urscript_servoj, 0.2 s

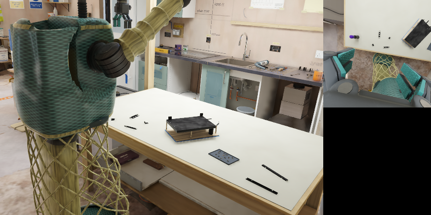R joints 123 1 95 96 124 92 -82, 477 286 651, 0 0 -100, -3 -100 0, 112. Torso joints 772. Base. Camera -639 -1295 800, 65 68 -34, 74 -68 4
servoj([2.1479, 0.0196, 1.6646, 1.6735, 2.1586, 1.6020, -1.4232])
rq_move(0)
set_torso([0.772])
set_base([0.000, 0.000, 0.0000])

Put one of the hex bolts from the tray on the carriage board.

servoj([2.1484, 0.0166, 1.6646, 1.6716, 2.1587, 1.6015, -1.4220])
set_base([0.000, 0.000, -0.0197])
